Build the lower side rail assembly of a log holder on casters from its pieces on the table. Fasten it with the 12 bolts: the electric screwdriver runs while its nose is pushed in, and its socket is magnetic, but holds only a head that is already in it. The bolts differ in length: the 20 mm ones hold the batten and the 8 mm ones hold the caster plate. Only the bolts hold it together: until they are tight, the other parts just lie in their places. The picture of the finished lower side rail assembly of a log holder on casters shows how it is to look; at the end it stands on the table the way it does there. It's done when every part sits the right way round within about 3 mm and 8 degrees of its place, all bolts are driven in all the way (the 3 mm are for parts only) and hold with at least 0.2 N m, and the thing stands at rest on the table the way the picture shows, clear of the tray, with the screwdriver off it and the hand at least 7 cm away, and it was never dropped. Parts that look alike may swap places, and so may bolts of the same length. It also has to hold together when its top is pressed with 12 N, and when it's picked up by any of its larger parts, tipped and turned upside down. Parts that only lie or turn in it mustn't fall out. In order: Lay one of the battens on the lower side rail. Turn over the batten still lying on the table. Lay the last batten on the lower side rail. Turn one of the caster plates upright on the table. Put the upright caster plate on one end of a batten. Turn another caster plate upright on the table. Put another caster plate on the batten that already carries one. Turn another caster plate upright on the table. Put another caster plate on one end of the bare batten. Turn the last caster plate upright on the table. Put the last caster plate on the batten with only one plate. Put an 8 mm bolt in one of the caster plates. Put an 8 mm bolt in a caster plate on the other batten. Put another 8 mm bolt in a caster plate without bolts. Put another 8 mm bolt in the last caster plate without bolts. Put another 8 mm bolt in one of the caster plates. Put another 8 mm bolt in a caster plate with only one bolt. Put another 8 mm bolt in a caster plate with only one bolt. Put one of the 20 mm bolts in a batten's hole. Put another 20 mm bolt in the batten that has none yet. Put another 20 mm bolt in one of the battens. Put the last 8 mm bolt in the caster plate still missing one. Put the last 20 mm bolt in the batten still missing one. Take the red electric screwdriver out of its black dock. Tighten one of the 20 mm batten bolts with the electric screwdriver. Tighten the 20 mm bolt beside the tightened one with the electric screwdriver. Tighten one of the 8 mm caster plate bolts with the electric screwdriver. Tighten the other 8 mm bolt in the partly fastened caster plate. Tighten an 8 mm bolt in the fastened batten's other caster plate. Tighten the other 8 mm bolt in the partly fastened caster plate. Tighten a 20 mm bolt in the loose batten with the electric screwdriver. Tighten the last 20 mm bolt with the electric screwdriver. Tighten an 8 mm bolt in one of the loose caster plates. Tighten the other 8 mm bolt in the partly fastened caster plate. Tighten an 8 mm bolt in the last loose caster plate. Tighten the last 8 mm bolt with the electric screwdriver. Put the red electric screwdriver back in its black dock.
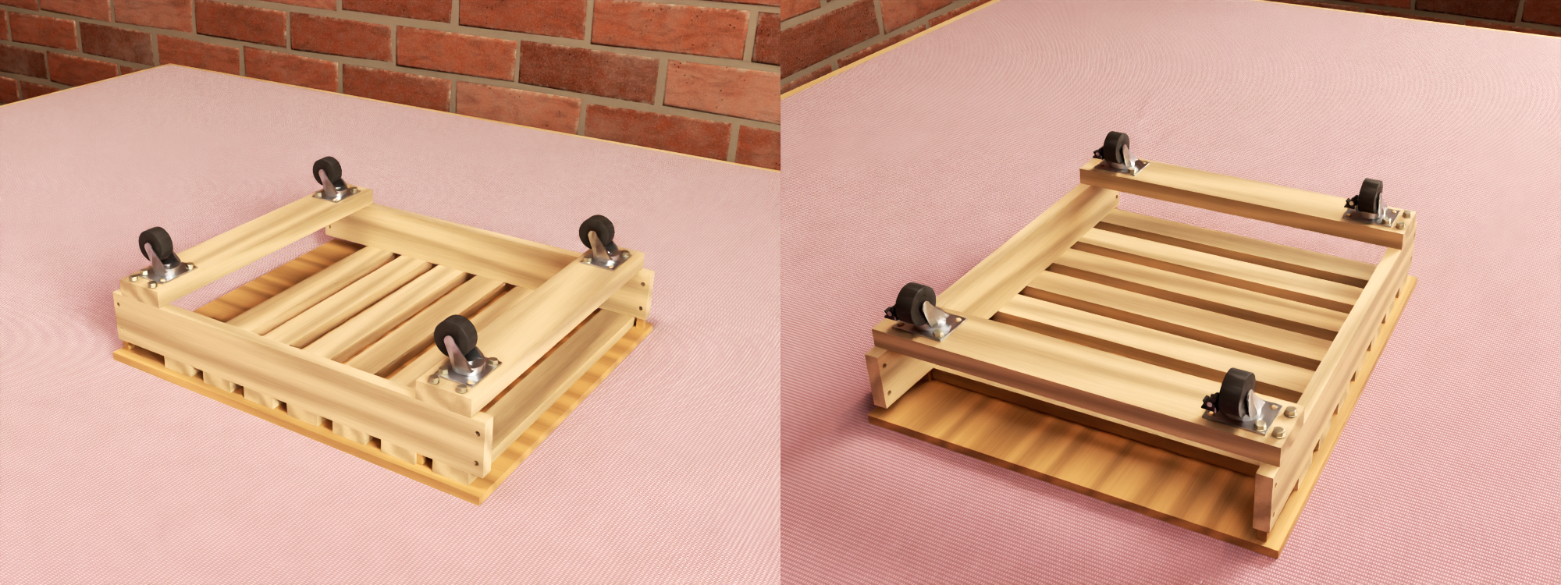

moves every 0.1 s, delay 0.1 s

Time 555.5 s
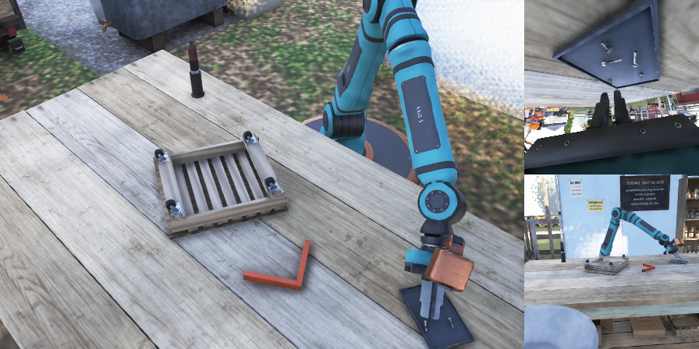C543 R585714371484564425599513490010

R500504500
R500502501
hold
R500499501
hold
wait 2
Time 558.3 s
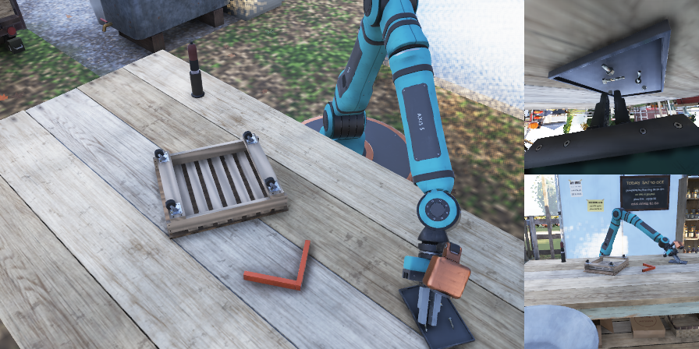C543 R585719371484563424599513490010

R499499501
hold
hold
R500499501
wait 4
R500499501500500500497
hold
hold
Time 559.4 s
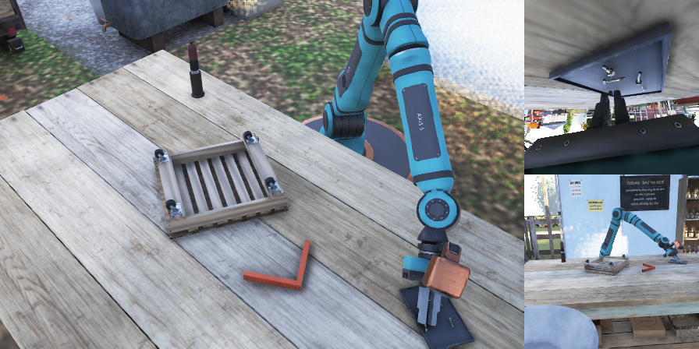C543 R585719371484563424599513490007

hold
R500499501500500500497
hold
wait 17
R500497501
R499494501
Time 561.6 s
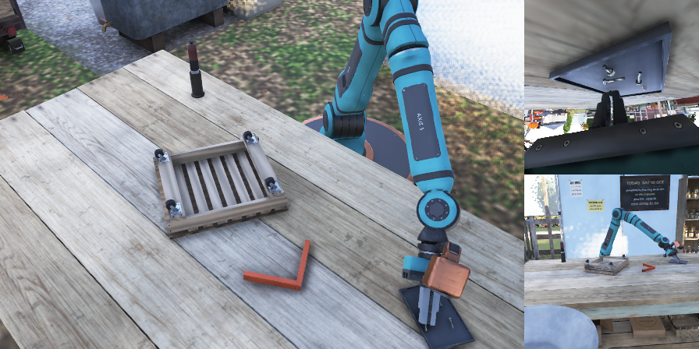C543 R585719371484563424599513490006

R497489503503500500500
R494484507506499500500
R489479513510499500500
R484476519513498501500
R476474527517497501500
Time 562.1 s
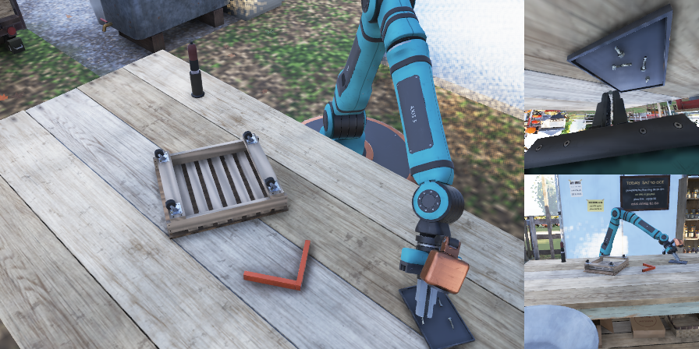C543 R581712374484571431599515493006

R469474535520497501500
R464478541522496500500
R462483544523496501500
R460489546523496501500
R459492546523497501500
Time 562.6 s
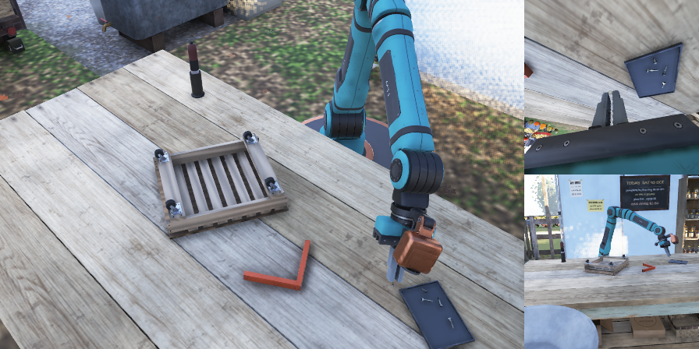C543 R566703392487590457599516504006

R458493546523497501500
R458494546523497502500
R458494546523497502500
R457494546524497502500
R457494546524497502500
